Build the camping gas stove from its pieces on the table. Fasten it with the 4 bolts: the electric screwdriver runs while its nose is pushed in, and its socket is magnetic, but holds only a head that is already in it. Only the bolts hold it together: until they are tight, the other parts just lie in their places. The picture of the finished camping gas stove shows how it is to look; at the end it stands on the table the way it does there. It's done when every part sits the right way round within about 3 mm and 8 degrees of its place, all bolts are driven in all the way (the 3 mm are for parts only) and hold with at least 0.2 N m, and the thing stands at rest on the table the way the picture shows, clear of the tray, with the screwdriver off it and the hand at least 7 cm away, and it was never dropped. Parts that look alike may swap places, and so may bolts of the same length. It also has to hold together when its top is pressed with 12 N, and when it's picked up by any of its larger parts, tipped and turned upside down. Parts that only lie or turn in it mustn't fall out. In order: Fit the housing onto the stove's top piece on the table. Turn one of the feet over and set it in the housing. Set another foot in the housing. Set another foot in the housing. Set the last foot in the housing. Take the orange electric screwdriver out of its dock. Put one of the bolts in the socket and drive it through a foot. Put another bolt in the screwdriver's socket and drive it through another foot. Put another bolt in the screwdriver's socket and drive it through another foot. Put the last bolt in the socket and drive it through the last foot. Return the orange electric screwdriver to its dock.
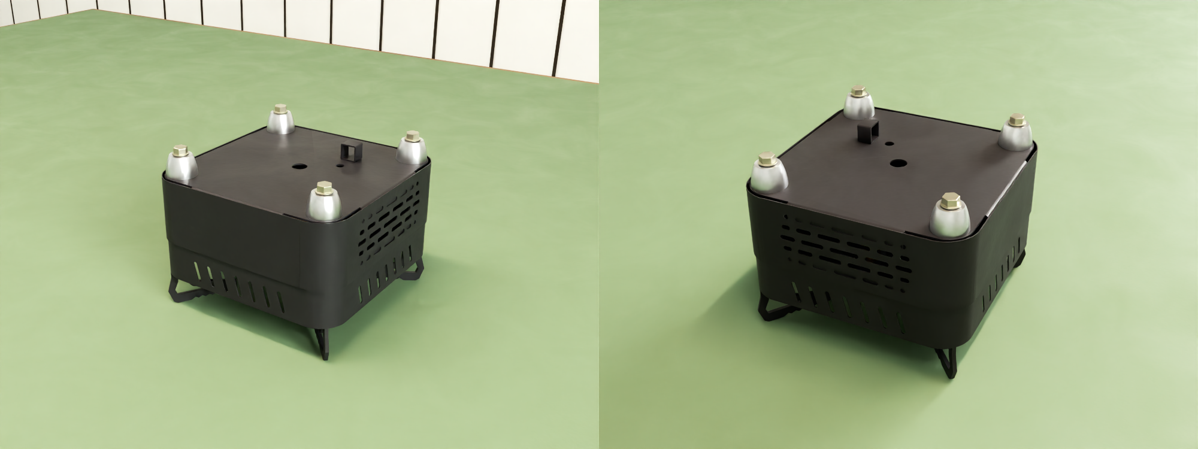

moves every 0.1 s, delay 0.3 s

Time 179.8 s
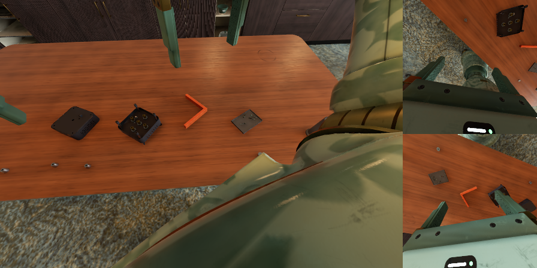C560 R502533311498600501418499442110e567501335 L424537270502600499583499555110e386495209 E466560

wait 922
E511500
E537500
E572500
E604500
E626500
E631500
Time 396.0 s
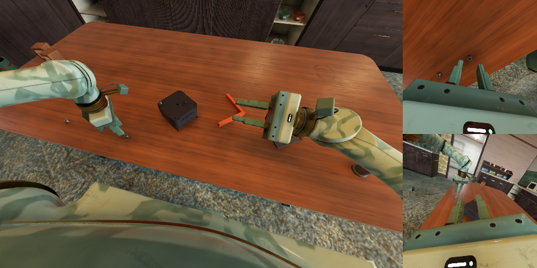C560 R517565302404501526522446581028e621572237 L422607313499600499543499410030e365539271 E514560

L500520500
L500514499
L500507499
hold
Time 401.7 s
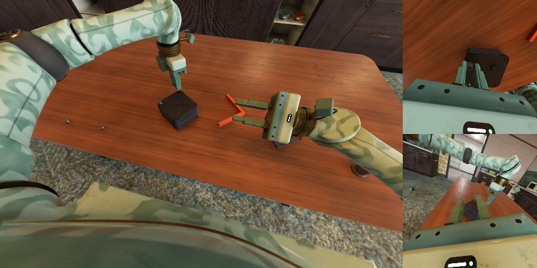C560 R519564304403501526521446582028e622570239 L476590356499600497553498415017e416540318 E514560

L500500499
hold
hold
hold
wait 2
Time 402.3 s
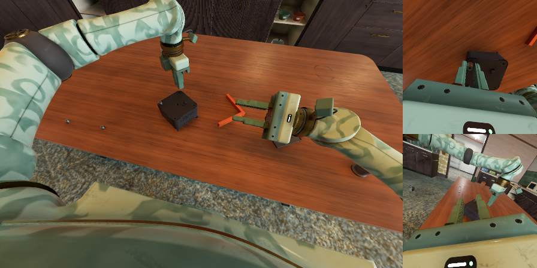C560 R519564304403501526521446582028e623570239 L477591357499600498554499416017e416541318 E514560

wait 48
L499503499
L498509498
L497513497
L497514498
L498512498
L499509499
L500504499
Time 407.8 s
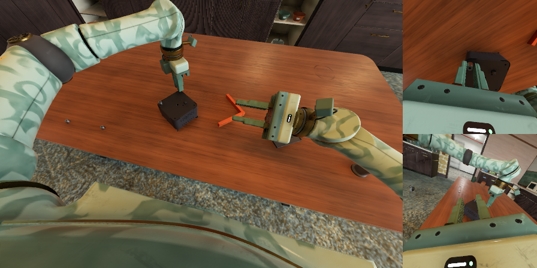C560 R519564304403501526521446582028e623570239 L476595356499600498554499416017e415543318 E514560

hold
hold
hold
hold
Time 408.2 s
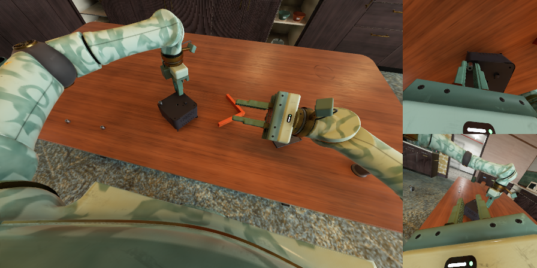C560 R519564304403501526521446582028e623570239 L476598356499600498554499416017e415545317 E514560

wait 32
L500500499500500500514
L500500499500500500510
hold
hold
hold
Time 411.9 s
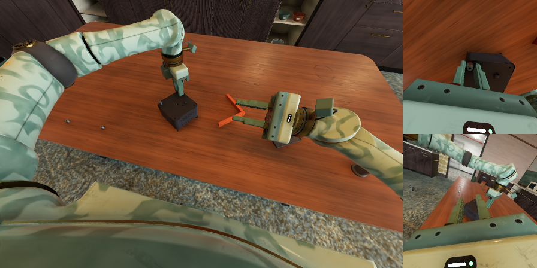C560 R519564304403501526521446582028e623570239 L476598356499600498554499416029e415545317 E514560

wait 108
L499495500
L499488500
L492480497500500500503
L480475492
L467476487500500500503
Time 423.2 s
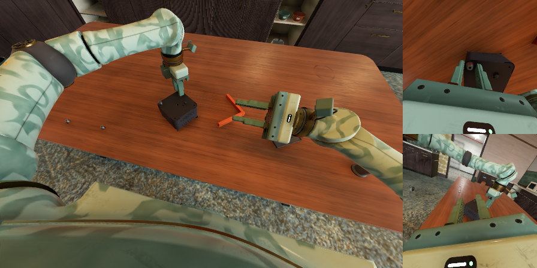C560 R519564304403501526521446582028e623570239 L476596356499600498554499416027e415544317 E514560

L458485483
L452495482
L450503481
L449508481
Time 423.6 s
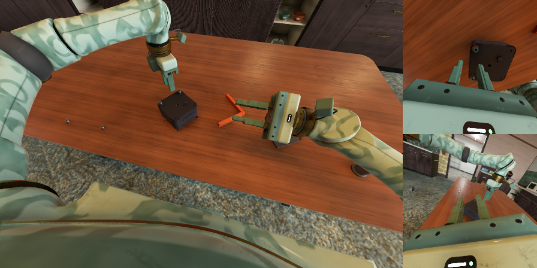C560 R519564304403501526521446582028e623570239 L466588352499600499554499416033e407539315 E514560

L450511481
L451514481500500500504
L451515481
L451515481499500500497
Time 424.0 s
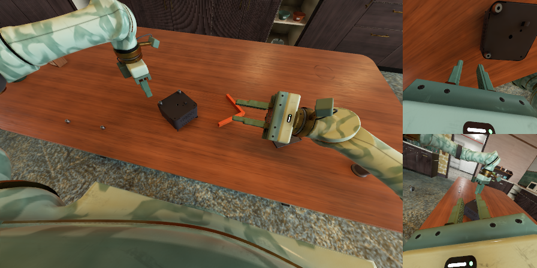C560 R519564304403501526521446582028e623570239 L445589345499600499554499416033e389539304 E514560

L450515481
L451514480
L453514480
L455514481
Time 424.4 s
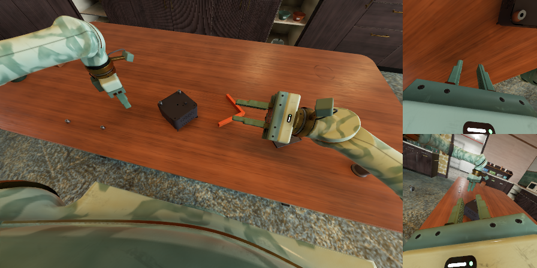C560 R519564304403501526521446582028e623570239 L422597336499600498553499416034e373539284 E514560

L456514482
L462512485
L472509489
L483505493
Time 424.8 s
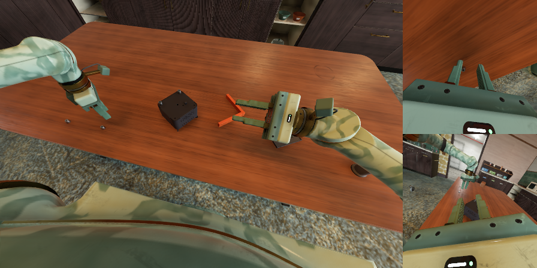C560 R519564304403501526521446582028e623570239 L405602329499600498553499415034e367536272 E514560

hold
hold
hold
hold
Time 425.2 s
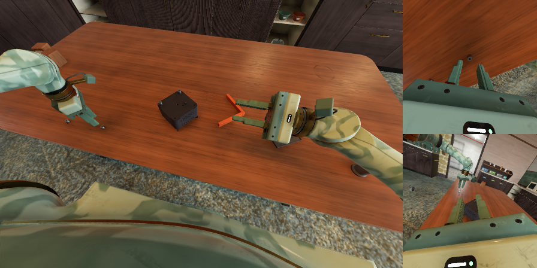C560 R519564304403501526521446582028e623570239 L395605325499600498554498416034e364533262 E514560

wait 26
L500502500500500500496
L500510500
L500519499500500500496
L500524499
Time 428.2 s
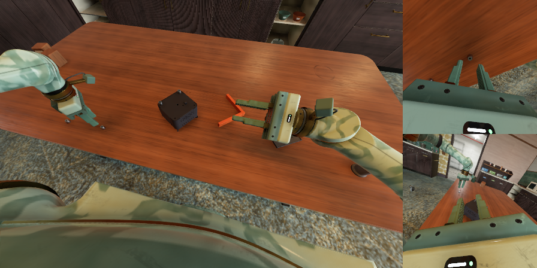C560 R519564304403501526521446582028e623570239 L395606325499600498554499416030e364533263 E514560

L500523499
L500519499
L500513499
L499506499
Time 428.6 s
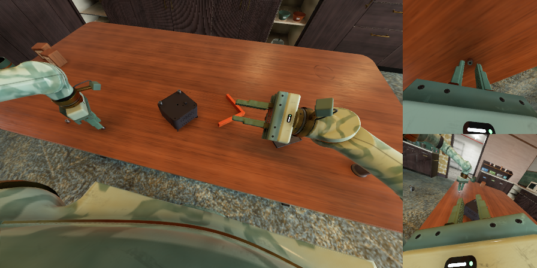C560 R519564304403501526521446582028e623570239 L395615325499600497554498416026e365534265 E514560

hold
L500500500
L500500500501500500487
hold
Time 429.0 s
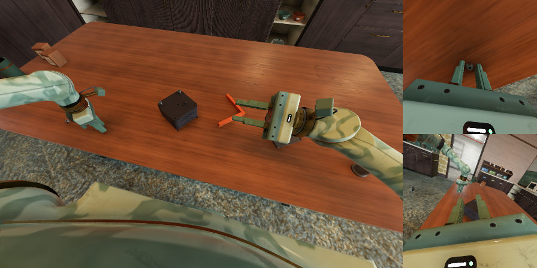C560 R519564304403501526521446582028e623570239 L395618325499600498554498416026e365535266 E514560

L500499499500500500500
hold
hold
hold
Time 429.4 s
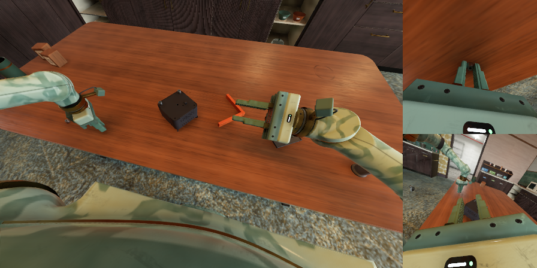C560 R519564304403501526521446582028e623570239 L395618325499600498554499416018e365535266 E514560

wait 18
L500499500
L501493500
L503485500
L510477499500501500500
L521471499500502500500
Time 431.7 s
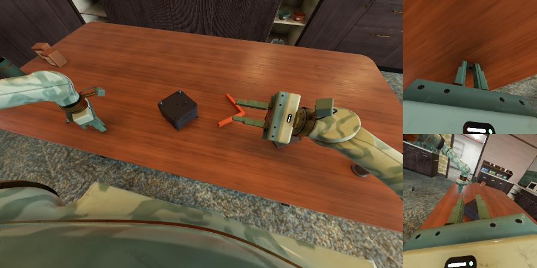C560 R519564304403501526521446582028e623570239 L395617325499600498554499416018e365535266 E514560

L533472499500502500500
L543478499499503500500
L548481499499504500500
L549481498500504500500
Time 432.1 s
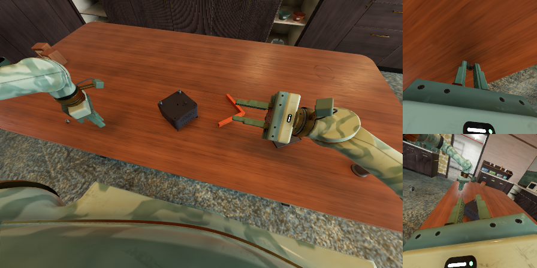C560 R519564304403501526521446582028e623570239 L401608325499600499552499415018e365534265 E514560

L548481498500503500500
L549481498500503500500e517506534
L549482499499504500500
L549482500500504500500
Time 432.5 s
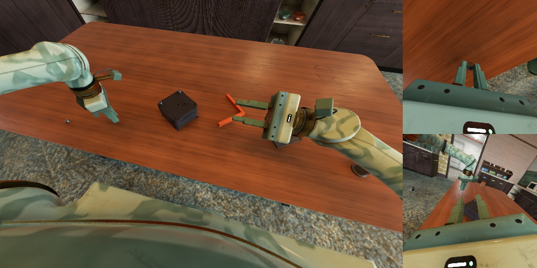C560 R519564304403501526521446582028e623570239 L423599324499600499548500412018e369538277 E514560

L549485499500504499500
L549488499500503499500
L549491498500503499500
L550494498500504500500
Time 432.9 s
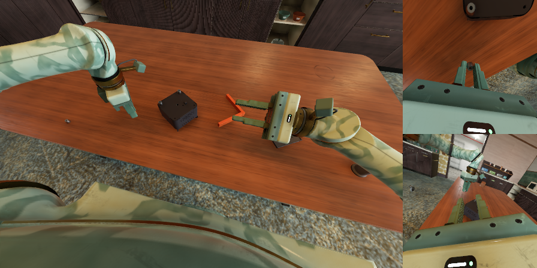C560 R519564304403501526521446582028e623570239 L444591324498600499543499410018e379540293 E514560

L548498498500504500500
L544501499500503499500
L534503499500502499500
L524504500500502499500
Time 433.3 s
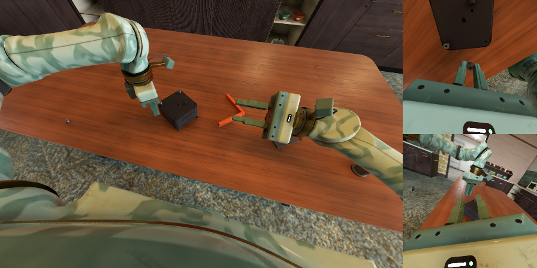C560 R519564304403501526521446582028e623570239 L465589324498600498538499407018e395540308 E514560

L512502500
L504501500
hold
hold
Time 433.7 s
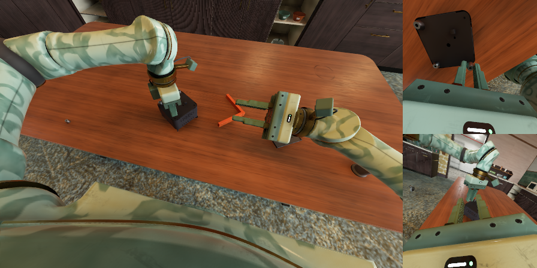C560 R519564304403501526521446582028e623570239 L475590324498600498536499407018e403541313 E514560

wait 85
L499504498
L497511497
L496515497
L497514498
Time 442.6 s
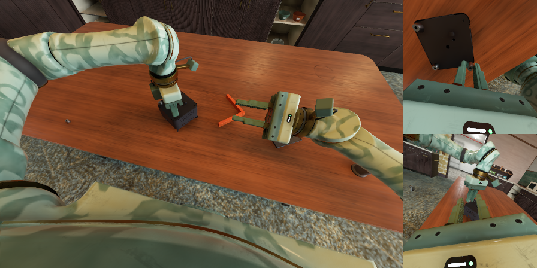C560 R519564304403501526521446582028e623570239 L475591324499600498536499407018e404542313 E514560

L498511499
L499507499
L500503499
L500501499
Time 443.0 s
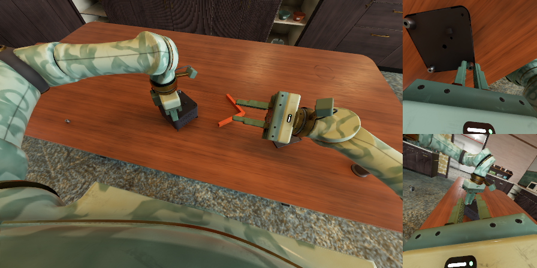C560 R519564304403501526521446582028e623570239 L474597323499600498536499407018e403545312 E514560

hold
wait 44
L500500500500500500514
L500500500500500500510
hold
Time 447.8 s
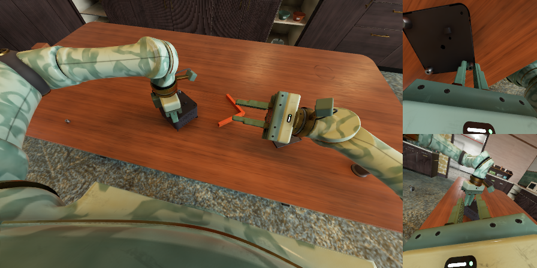C560 R519564304403501526521446582028e623570239 L474598323499600498536499407018e403546312 E514560

hold
L500499499
hold
hold
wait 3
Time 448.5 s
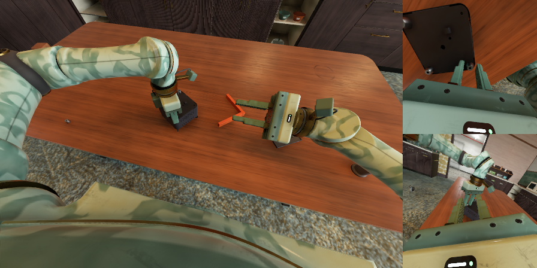C560 R519564304403501526521446582028e623570239 L474598323499600498536499407028e403546312 E514560

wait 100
L500496500
L499489500
L493483500
L479482501
L464488502500500500504
L453497503
L449504504500500500497
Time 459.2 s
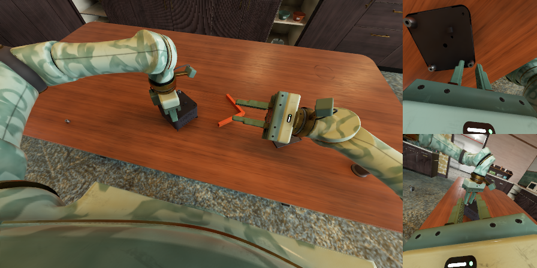C560 R519564304403501526521446582028e623570239 L473594323499600498536499407028e402543312 E514560

L449506504
L449507503
L448507503
L448507503
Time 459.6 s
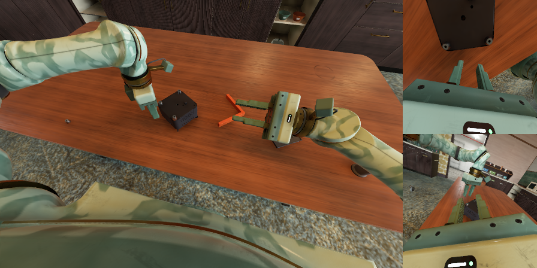C560 R519564304403501526521446582028e623570239 L453592325500600498535499407029e383541297 E514560

L447507504
L447507505500500501505
L448506504
L448506504
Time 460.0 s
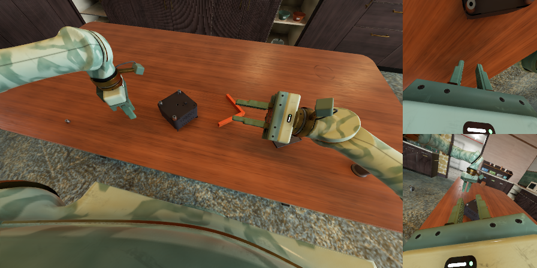C560 R519564304403501526521446582028e623570239 L434595326500600498535498407029e374540285 E514560

L449505505
L448505505
L447505504
L446505504501500501503
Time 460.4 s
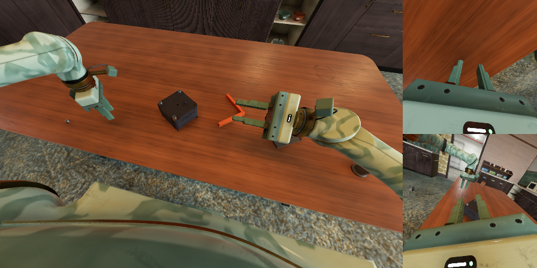C560 R519564304403501526521446582028e623570239 L409599328499600498535498407034e366535269 E514560

L447505504
L447506504500500500496
L447507505e499502496
L449507505
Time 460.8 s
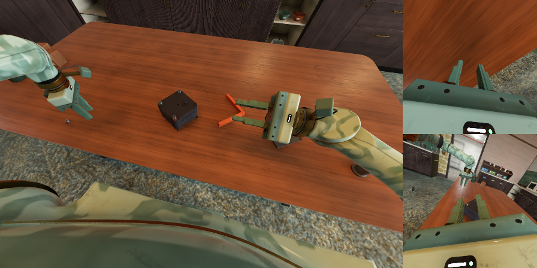C560 R519564304403501526521446582028e623570239 L387601330499600498535499406037e364532262 E514560

L453506505
L460505503
L471504501
L483502500501500501504
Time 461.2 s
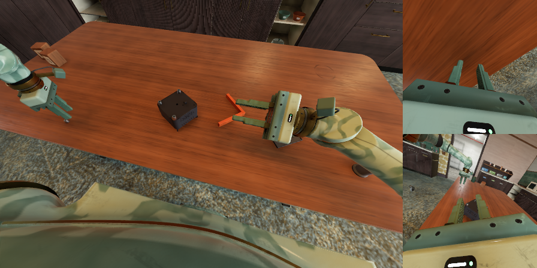C560 R517565302404501526522446581028e621572237 L363605330500600498535498406033e362534260 E514560

hold
L499499500500500501497
hold
hold
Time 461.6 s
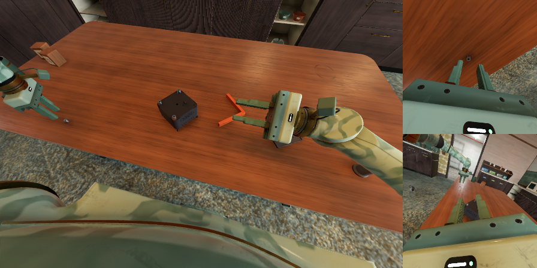C560 R517565302404501526521446581028e621571237 L353606330500600498535499406037e362534261 E514560

hold
hold
hold
hold
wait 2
